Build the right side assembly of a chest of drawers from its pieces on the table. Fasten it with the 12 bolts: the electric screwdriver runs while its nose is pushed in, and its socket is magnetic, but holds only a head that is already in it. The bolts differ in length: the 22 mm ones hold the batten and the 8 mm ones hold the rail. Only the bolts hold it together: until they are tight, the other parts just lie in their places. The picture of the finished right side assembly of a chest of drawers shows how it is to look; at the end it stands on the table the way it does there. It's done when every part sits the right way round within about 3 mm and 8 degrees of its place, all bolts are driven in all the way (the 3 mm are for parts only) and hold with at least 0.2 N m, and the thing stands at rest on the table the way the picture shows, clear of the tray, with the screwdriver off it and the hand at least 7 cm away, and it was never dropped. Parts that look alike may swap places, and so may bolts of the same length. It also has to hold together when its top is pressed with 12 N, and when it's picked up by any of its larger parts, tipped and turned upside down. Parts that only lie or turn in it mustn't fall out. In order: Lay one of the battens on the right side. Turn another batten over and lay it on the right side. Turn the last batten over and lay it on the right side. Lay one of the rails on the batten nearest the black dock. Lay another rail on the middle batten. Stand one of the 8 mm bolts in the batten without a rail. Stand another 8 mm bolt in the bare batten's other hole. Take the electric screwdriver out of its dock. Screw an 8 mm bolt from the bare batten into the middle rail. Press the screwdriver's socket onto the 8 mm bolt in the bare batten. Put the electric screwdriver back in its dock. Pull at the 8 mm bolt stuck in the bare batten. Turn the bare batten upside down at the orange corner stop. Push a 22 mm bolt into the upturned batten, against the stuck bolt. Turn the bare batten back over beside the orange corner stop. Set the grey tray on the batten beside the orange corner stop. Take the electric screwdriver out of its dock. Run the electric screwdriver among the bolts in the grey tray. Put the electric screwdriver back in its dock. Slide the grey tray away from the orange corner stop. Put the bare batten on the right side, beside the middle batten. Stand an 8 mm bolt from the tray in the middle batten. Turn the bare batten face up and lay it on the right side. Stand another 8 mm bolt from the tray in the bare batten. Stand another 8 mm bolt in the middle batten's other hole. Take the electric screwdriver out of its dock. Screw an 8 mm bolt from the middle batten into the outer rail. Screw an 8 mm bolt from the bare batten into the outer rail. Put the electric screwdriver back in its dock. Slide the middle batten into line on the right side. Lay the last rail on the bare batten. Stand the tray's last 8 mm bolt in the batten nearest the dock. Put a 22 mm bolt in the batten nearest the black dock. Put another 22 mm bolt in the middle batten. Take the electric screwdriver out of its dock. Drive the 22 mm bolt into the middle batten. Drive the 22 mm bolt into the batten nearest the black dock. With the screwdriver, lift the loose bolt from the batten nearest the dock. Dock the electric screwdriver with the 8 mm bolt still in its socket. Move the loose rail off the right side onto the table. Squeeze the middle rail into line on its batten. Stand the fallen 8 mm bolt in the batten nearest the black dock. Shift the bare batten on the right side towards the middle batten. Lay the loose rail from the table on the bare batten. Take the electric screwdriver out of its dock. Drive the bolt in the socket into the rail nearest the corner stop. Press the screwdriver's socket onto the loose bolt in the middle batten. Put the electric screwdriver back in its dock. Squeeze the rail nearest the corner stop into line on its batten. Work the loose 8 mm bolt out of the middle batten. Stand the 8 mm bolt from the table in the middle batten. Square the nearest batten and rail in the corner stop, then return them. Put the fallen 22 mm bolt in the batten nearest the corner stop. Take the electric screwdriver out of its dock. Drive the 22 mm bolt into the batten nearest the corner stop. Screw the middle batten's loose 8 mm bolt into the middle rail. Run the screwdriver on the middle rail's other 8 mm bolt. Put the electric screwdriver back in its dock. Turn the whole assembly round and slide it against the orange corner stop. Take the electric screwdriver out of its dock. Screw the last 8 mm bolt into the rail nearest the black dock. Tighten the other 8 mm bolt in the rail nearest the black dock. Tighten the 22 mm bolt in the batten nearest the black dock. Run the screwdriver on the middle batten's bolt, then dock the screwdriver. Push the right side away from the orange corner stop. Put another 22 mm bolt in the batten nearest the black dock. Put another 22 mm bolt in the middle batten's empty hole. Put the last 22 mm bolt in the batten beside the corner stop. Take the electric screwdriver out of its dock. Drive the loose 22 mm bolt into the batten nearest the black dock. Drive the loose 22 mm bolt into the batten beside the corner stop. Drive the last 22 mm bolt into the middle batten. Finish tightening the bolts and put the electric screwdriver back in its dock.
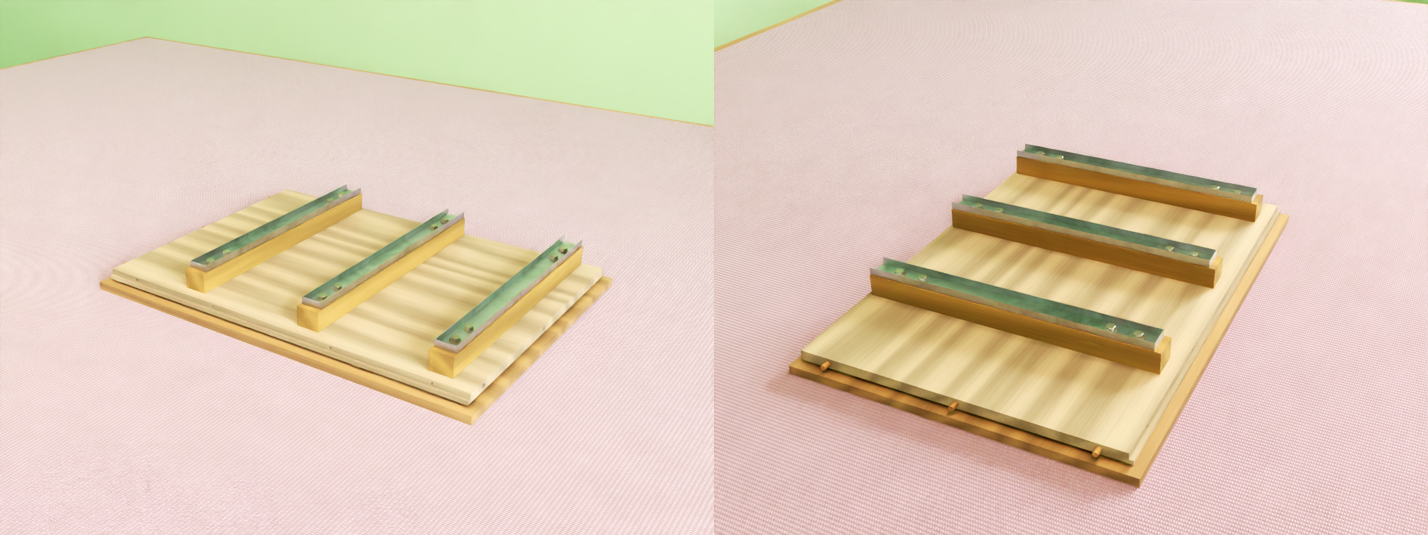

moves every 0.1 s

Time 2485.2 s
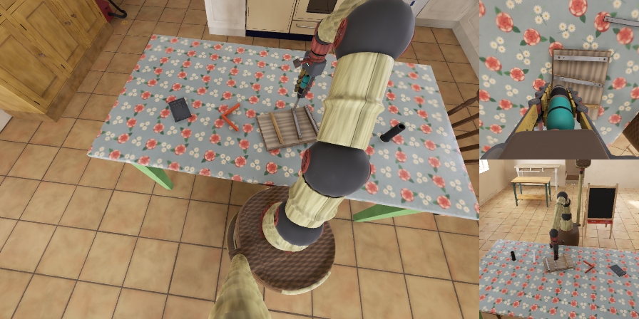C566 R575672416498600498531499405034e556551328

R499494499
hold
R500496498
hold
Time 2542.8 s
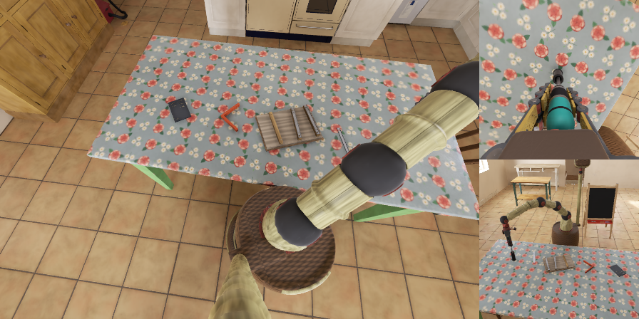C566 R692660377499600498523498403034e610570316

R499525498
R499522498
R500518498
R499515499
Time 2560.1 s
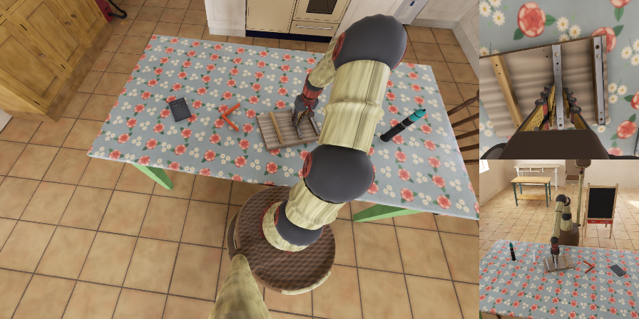C566 R576706397500600501599499510016e558558329

R499496498
R499494499
R499492499500499500500
R498492499500498500500
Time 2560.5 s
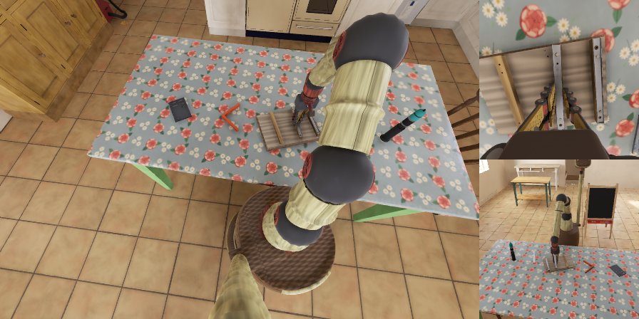C566 R576704396501600501599499511016e558557328

R496494498500496500500
R495495497500495500500
R494496498500494500500
R494497498500494500500
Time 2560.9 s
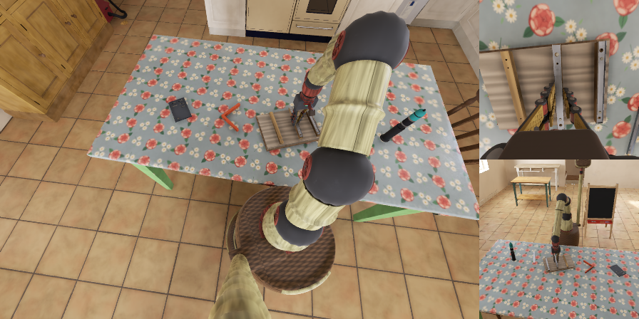C566 R574703396500600501598499519016e557556327

R495498499500495500500
R497499499500496500500
hold
hold
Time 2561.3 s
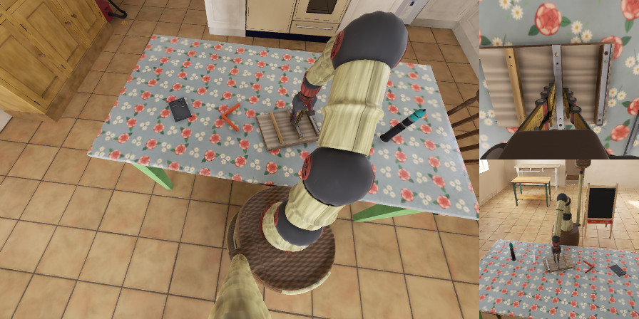C566 R573703396500600501597499523016e557556327

hold
hold
hold
hold
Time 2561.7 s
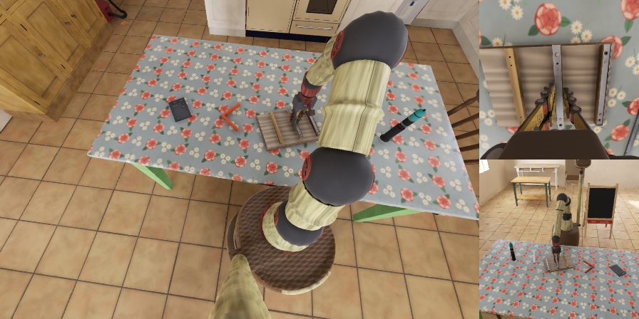C566 R573703396500600501597499523016e557556327

hold
hold
hold
hold
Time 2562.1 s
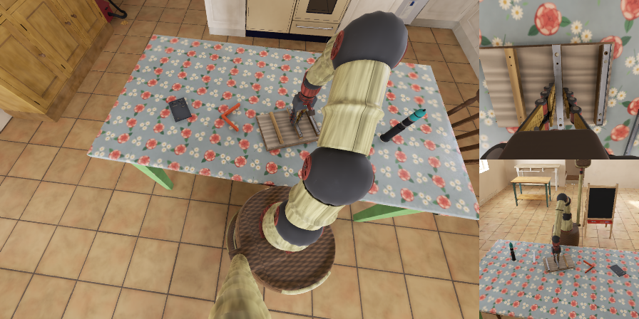C566 R573703396500600501597499523016e557556327

hold
hold
hold
hold
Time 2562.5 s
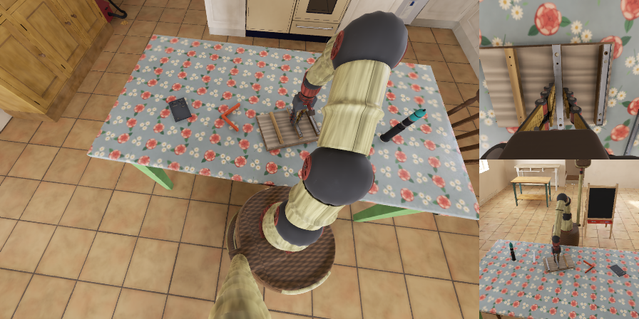C566 R573703396500600501597499523016e557556327

hold
hold
hold
hold
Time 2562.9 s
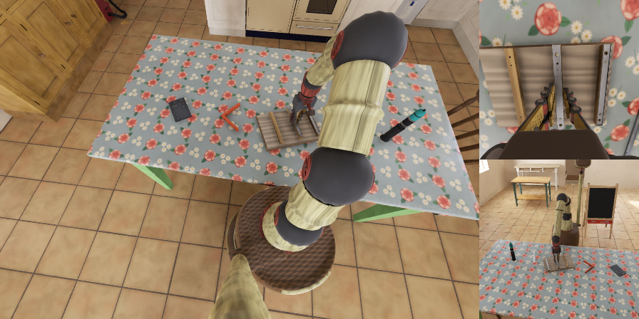C566 R573703396500600501597499523016e557556327

hold
hold
hold
hold
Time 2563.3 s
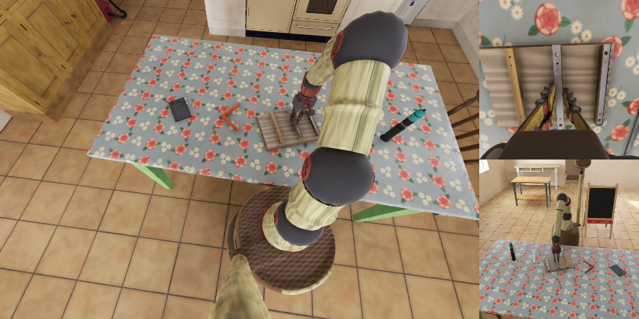C566 R573703396500600501597499523016e557556327

hold
hold
hold
hold
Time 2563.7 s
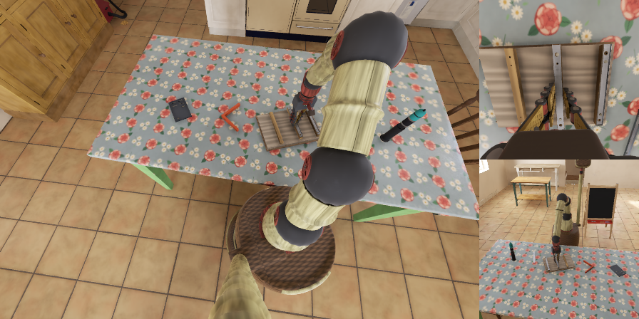C566 R573703396500600501597499523016e557556327

hold
hold
hold
hold
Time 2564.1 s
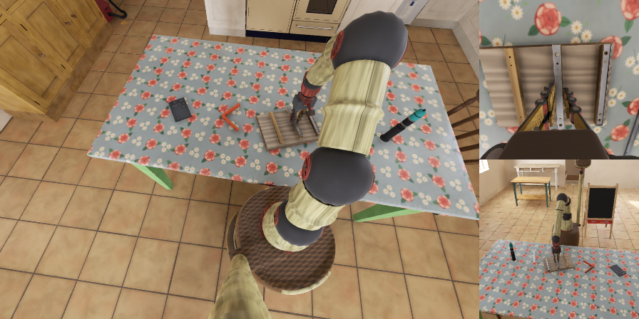C566 R573703396500600501597499523016e557556327

hold
hold
hold
hold
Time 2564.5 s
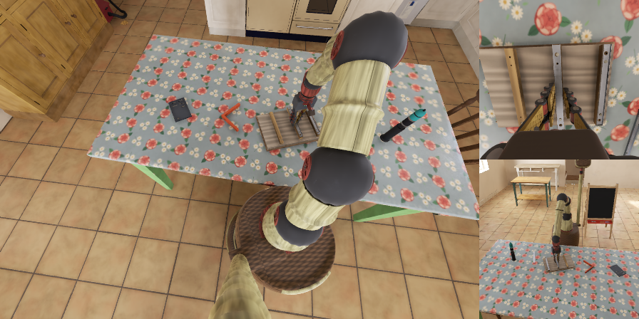C566 R573703396500600501597499523016e557556327

hold
hold
hold
hold
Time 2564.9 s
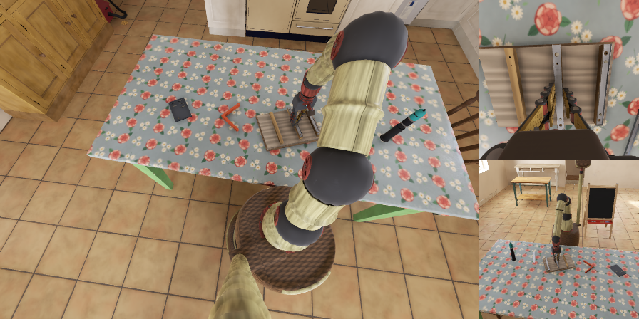C566 R573703396500600501597499523016e557556327

hold
hold
hold
hold
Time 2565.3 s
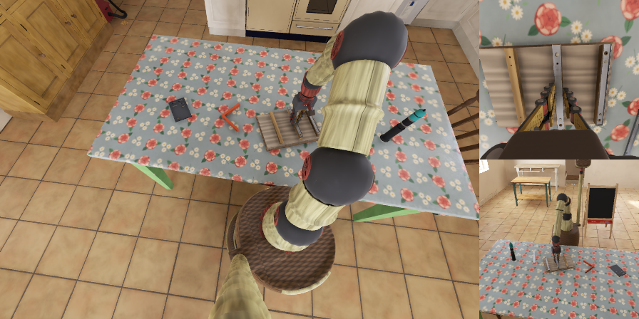C566 R573703396500600501597499523016e557556327

hold
hold
hold
hold
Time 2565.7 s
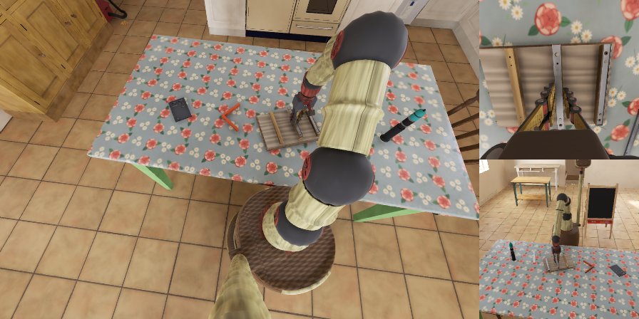C566 R573703396500600501597499523016e557556327

hold
hold
hold
hold
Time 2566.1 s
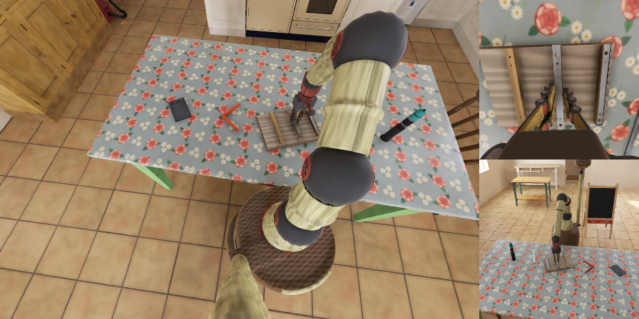C566 R573703396500600501597499523016e557556327

hold
hold
R499500499
R499502498
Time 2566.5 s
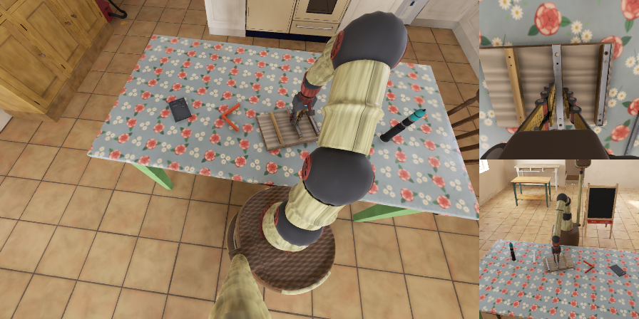C566 R573704396500600501597499523016e557556327

R500504498
R501504498500500501500
R500504499
R500502499
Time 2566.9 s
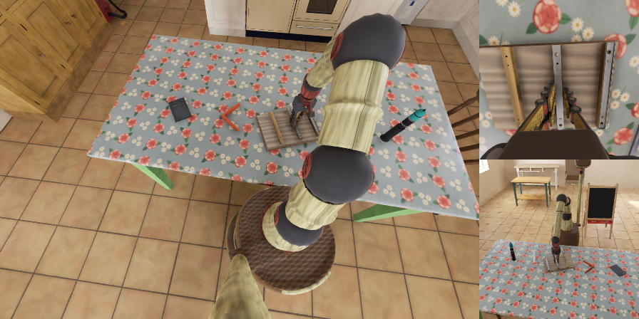C566 R573706396499600501597500523016e557557328

R499501499
hold
hold
hold
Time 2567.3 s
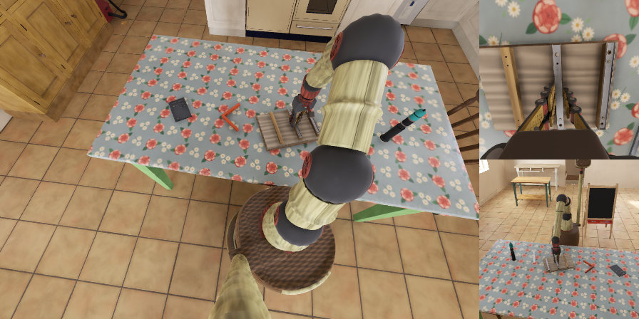C566 R573706396500600501597500523016e557558329

hold
hold
hold
hold
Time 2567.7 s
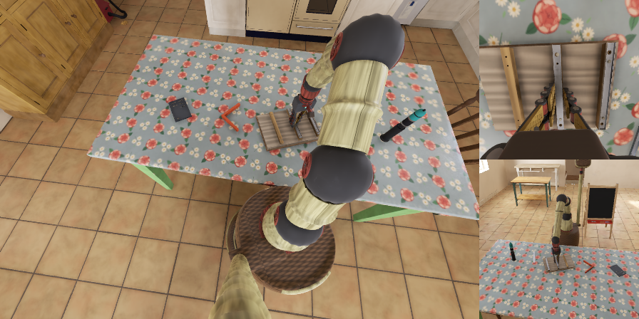C566 R573706396500600501597500523016e557558329

hold
hold
hold
hold
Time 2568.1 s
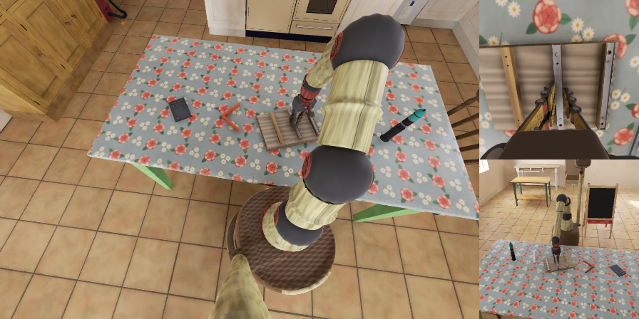C566 R573706396500600501597500523016e557558329

hold
hold
hold
hold
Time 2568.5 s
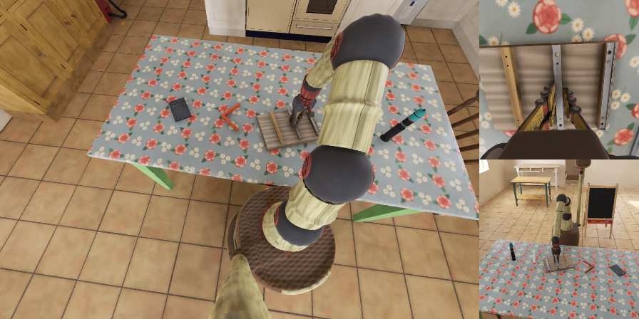C566 R573706396500600501597500523016e557558329

hold
hold
hold
hold
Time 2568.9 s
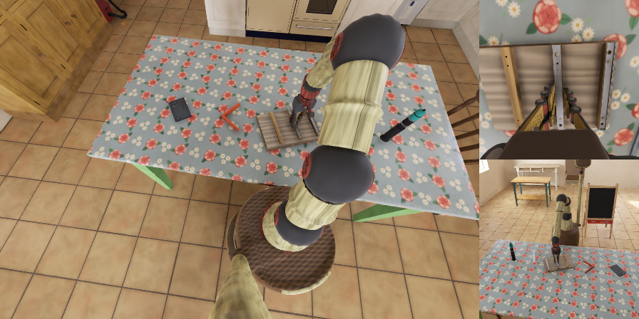C566 R573706396500600501597500523016e557557329

hold
hold
hold
hold
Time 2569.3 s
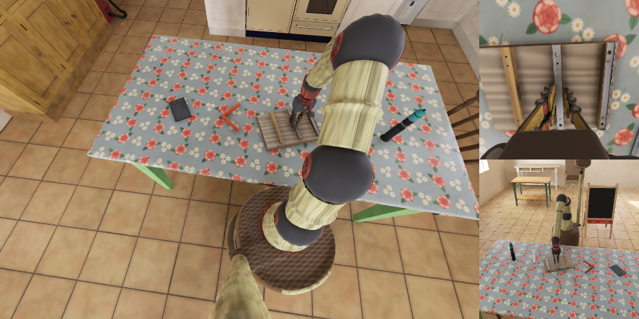C566 R573706396499600501597500523016e557557329

hold
hold
hold
hold
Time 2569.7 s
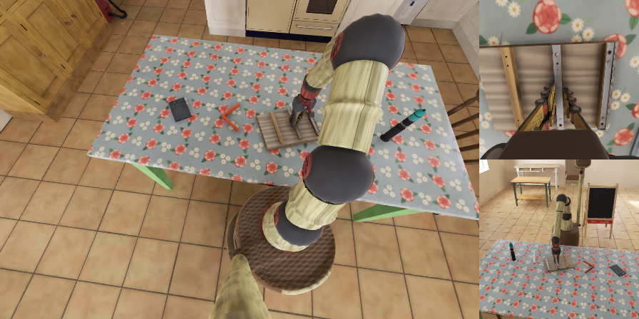C566 R573706396499600501597500523016e557557329

hold
hold
hold
hold
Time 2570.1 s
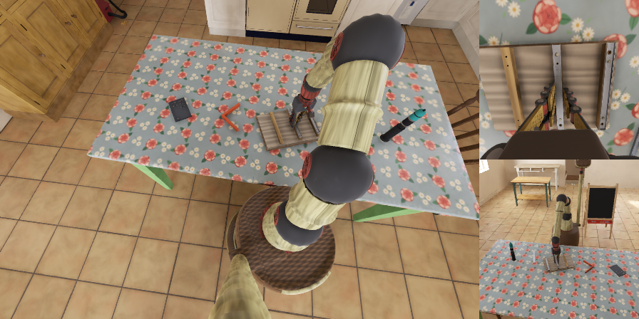C566 R573706396499600501597500523016e557557329

hold
hold
hold
hold
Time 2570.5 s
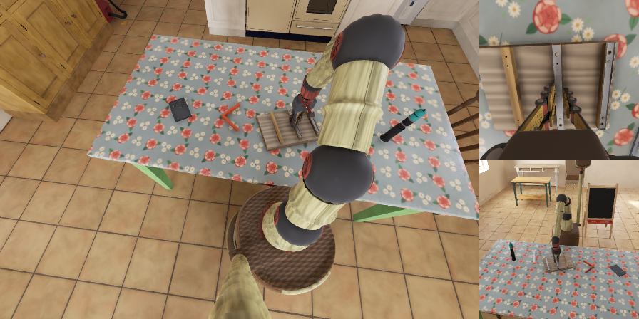C566 R573706396499600501597500523016e557557329

hold
hold
hold
hold
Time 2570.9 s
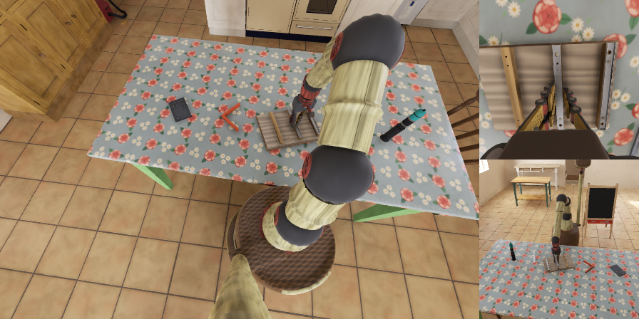C566 R573706396500600501597500523016e557558329

hold
hold
hold
hold
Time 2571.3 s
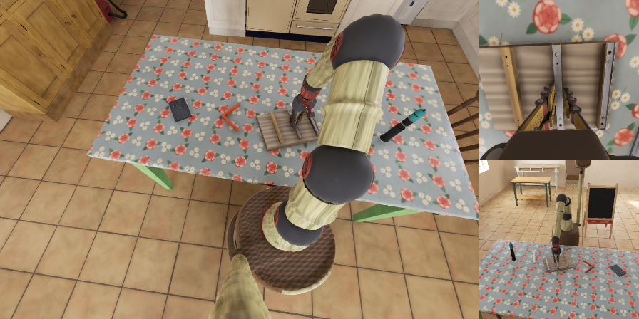C566 R573706396499600501597500523016e557557329

hold
hold
hold
hold
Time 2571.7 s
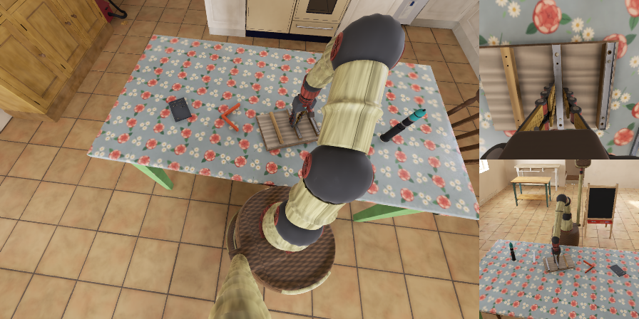C566 R573706396499600501597500523016e557558329

hold
hold
hold
hold
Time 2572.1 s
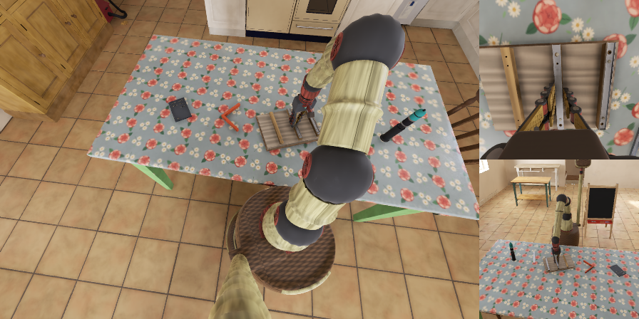C566 R573706396499600501597500523016e557558329

hold
R500500499500500500514
hold
hold
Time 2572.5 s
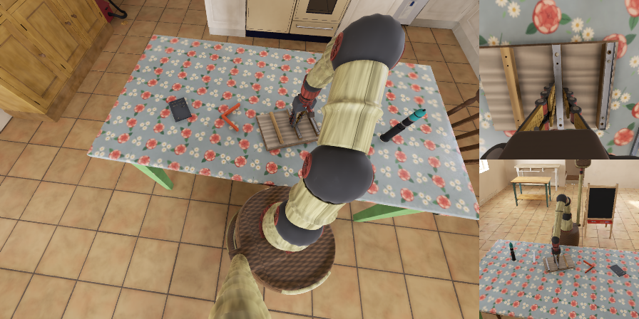C566 R573707396499600501597500523016e558558329

hold
hold
hold
hold
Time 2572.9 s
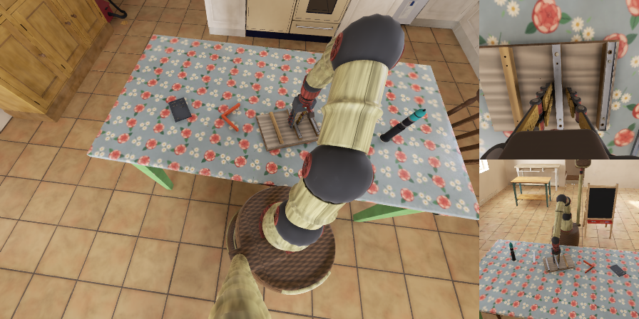C566 R573707396499600501597500523030e557558329

hold
hold
hold
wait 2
R499497499
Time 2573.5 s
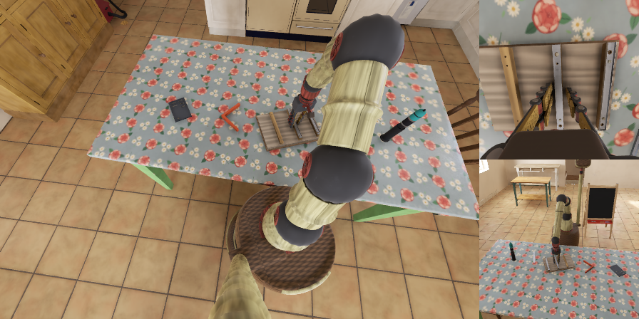C566 R573707396499600501597500523030e557558329

R499495499
R499491499
R500488499
R500484499
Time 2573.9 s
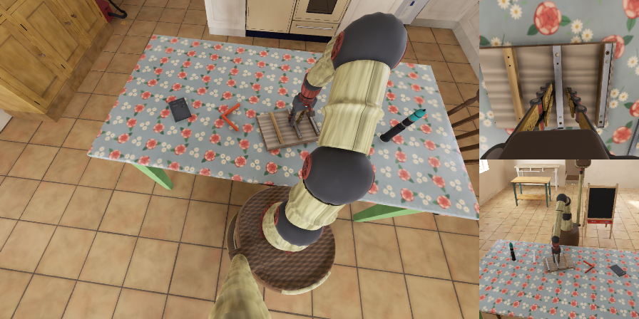C566 R573704396499600501597500523030e557556327

R499482498
R499482499
R499484500
R499488500
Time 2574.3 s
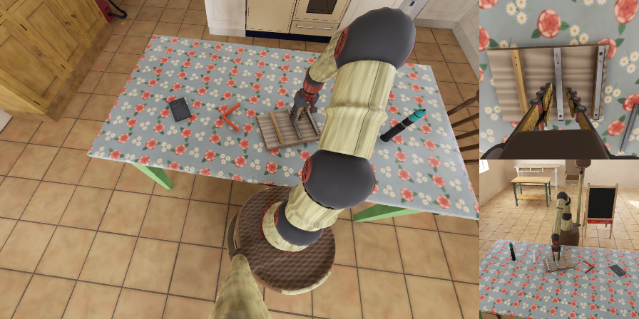C566 R573698396499600501597500523030e556553324

R499492499
R500495499
hold
hold
